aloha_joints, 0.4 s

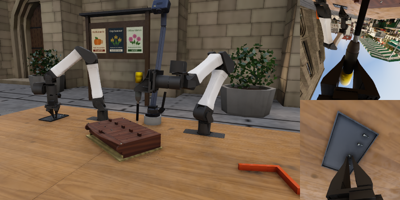R joints -61 7 122 51 90 -99, 161 -574 15, 0 0 -100, -61 79 0, 12. L joints 33 -31 151 -34 38 0, 245 20 229, 8 -100 4, 100 8 4, 29. Camera 1119 433 368, -91 -37 -19, -38 93 1
[0.574, -0.536, 2.631, -0.589, 0.656, 0.008, 0.39, -1.071, 0.128, 2.122, 0.893, 1.568, -1.730, 0.16]

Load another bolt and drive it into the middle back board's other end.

[0.574, -0.536, 2.631, -0.589, 0.656, 0.008, 0.32, -1.071, 0.128, 2.122, 0.890, 1.568, -1.731, 0.08]
